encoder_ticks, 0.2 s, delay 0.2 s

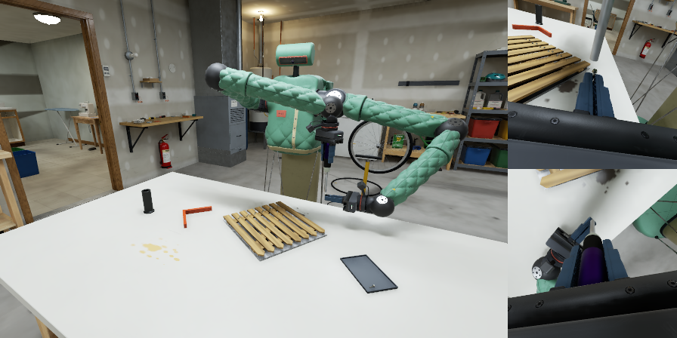R joints 105 -5 -101 100 -77 75 -45, 535 331 266, -2 2 -100, -56 -83 0, 30. L joints 35 80 -71 111 -8 58 -123, 527 347 93, -2 -100 -5, -100 2 0, 2. Torso joints 677. Base. Camera 1536 539 539, -83 -46 -31, -48 88 0
3238,1996,899,3186,1171,2896,1541,30,2447,2958,1239,3309,1961,2711,651,2,677,0,0,2048

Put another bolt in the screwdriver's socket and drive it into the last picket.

3232,1991,892,3189,1162,2889,1549,19,2447,2958,1239,3309,1961,2711,651,4,677,0,0,2048
